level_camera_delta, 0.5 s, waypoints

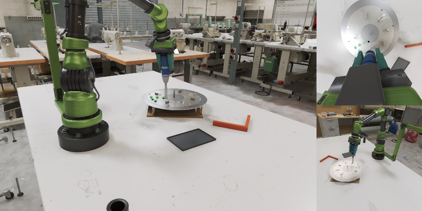R 37 192 986, 16 96 24, 91 -4 -42, 38. Camera 401, 0 35 94, 100 -1 0

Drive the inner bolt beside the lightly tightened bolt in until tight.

R470510510491500469463
